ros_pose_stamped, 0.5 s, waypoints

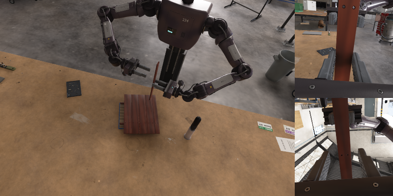R 457 -56 310, 0 100 0, -100 0 0, 49. L 457 11 254, 1 -100 0, -100 -1 0, 28. Base. Camera 1214 188 1038, -62 -17 -77, -40 91 12
right_pose: {position: {x: 0.4572, y: -0.0558, z: 0.3103}, orientation: {x: -0.500, y: 0.500, z: 0.499, w: 0.501}}
right_gripper: {position: 0.0489}
left_pose: {position: {x: 0.4570, y: 0.0105, z: 0.2540}, orientation: {x: 0.502, y: -0.498, z: 0.501, w: 0.499}}
left_gripper: {position: 0.0279}
base: {forward: 0.0000, left: 0.0000, turn_left: 0.000}

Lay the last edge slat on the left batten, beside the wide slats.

right_pose: {position: {x: 0.4575, y: -0.0569, z: 0.3101}, orientation: {x: -0.499, y: 0.500, z: 0.499, w: 0.502}}
left_pose: {position: {x: 0.4574, y: 0.0095, z: 0.2538}, orientation: {x: 0.502, y: -0.498, z: 0.501, w: 0.499}}
left_gripper: {position: 0.0209}
base: {forward: 0.0085, left: -0.0443, turn_left: 0.176}
